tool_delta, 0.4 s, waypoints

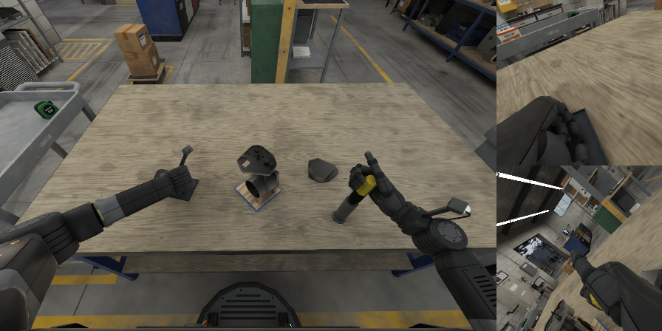R 254 427 303, -97 1 25, 25 -1 97, 0, tips 65 95 80, 22 49 77, 5 49 78, -12 49 78, -30 53 78. L -291 650 446, 4 93 38, 97 5 -24, 6, tips 18 -32 106, 18 -62 108, 6 -43 74, -10 -40 66, -21 -39 59. Base. Head 0 50. Camera 1411, 0 78 63, 100 0 0

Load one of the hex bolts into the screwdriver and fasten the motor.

R500499500499500501500t500500501i500499497m500499496r500499497l500500499 L499500503500500500501t500500500i500500500m500500500r500500500l500500500 B500500500
